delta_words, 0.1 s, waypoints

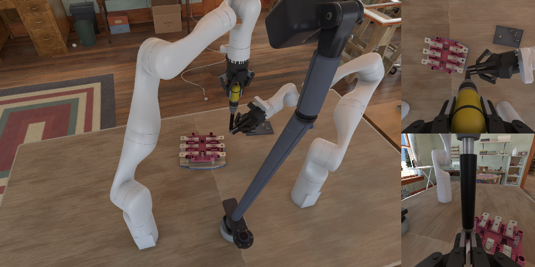R 140 810 823, -85 25 -47, -49 0 87, 5. L 123 598 815, 0 100 0, 97 0 25, 36. Camera 989, -1 71 70, 100 1 0

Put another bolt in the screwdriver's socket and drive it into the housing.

R up 3 tipaway 0 close 5 L down 3 tipaway 0 close 36
